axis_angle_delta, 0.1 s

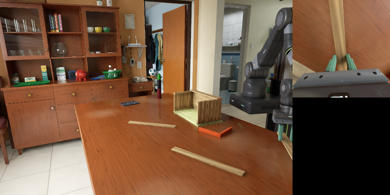R 253 521 823, 0 2 -100, 88 -48 -1, 31. Base. Camera 917 1234 1210, -8 -97 -23, -100 9 -3

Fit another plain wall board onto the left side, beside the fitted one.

position: 3.4 -1.4 3.1; rotation: 0.15 -0.01 -0.99 9.1; gripper: 2.0
base: 0.0 0.0 0.0
